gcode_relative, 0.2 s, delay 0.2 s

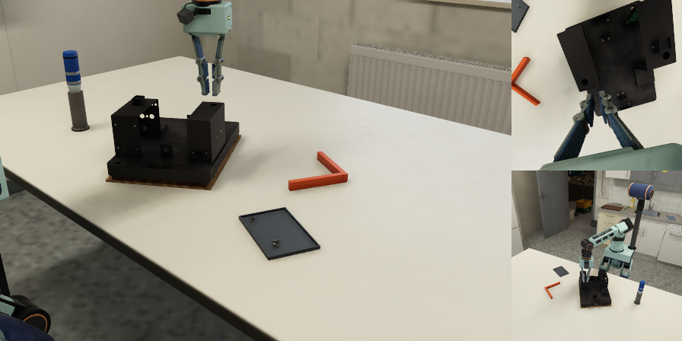R 601 -52 168, 1 0 -100, -50 87 -1, 13. Base. Camera -203 -953 514, 66 62 -42, 69 -73 0

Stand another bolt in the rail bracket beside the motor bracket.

G91 G1 X-21.3 Y-37.3 Z-0.8 A-0.1 B0.0 C-0.9 S15.9
